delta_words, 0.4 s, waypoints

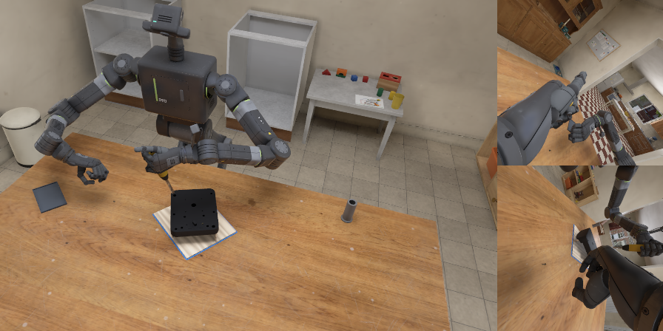R -500 1005 1031, 29 86 -42, 93 -16 32, 3, tips 18 34 106, 18 61 108, 6 43 74, -10 41 66, -21 39 59. L -303 778 970, -90 4 44, 44 -6 90, 0, tips 66 -95 79, 21 -34 65, 6 -30 59, -11 -27 54, -29 -43 71. Base. Camera 1126, 5 65 76, 100 -7 0

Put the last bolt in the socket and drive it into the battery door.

R left 2 down 13 near 21 tipaway 19 cw 12 tipleft 10i500500500m500500500l500500500 L right 86 down 17 near 42 tipnear 6 cw 3 tipleft 10 open 1t498499500i500499498m500498499r500498497l500500498
